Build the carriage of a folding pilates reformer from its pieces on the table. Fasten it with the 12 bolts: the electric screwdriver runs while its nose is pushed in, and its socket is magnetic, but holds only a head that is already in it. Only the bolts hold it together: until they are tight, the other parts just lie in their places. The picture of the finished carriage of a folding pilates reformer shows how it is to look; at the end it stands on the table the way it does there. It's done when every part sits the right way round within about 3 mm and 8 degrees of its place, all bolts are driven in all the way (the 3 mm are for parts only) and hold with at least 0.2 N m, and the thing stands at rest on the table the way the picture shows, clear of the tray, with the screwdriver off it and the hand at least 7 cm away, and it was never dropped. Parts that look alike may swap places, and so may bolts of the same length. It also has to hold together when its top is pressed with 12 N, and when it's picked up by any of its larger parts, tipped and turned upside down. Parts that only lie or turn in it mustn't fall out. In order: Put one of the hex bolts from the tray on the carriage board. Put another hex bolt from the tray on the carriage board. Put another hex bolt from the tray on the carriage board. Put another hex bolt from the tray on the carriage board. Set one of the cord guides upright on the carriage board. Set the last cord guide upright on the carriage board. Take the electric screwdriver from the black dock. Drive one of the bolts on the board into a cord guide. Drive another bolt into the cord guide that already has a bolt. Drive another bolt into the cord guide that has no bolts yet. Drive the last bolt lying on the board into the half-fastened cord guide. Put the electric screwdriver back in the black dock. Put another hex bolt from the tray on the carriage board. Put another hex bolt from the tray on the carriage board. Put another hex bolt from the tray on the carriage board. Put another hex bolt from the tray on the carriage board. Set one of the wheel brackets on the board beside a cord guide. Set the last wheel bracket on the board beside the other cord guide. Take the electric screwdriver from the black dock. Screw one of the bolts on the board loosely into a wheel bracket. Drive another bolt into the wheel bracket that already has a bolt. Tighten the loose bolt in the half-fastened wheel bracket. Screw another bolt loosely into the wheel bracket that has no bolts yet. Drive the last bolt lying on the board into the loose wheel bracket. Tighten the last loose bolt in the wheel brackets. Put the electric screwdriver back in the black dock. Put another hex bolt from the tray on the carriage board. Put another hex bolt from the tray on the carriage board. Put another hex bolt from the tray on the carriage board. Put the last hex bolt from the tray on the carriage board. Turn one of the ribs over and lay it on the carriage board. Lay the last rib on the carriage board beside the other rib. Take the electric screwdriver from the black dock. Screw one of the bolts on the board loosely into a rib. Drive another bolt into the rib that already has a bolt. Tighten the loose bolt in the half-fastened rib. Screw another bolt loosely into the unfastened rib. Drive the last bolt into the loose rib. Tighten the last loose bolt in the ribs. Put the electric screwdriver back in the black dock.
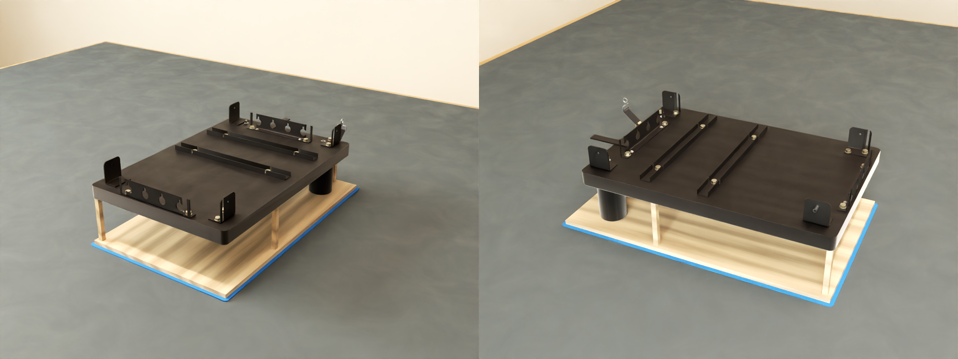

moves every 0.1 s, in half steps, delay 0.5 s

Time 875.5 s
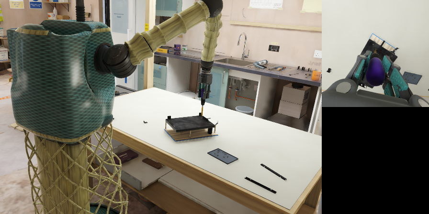C520 R573637699499600498558499418032e559495615

R483494440500548506500
R483496440500550506500
R483496440500548506500e488472470
R483496440500546506500
R485498446500542506500
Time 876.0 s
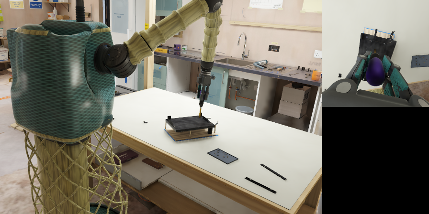C520 R569636686494600499521500402032e556488609

R487500454500534504500
R492500466500526504500e500496472
R496500482500516502500e508506472
R498502492498506502500
hold
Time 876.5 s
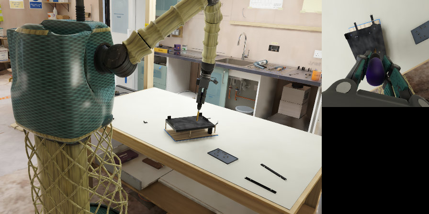C520 R565636670489599505476502403032e553481599

R498498500500500500500
hold
hold
hold
hold
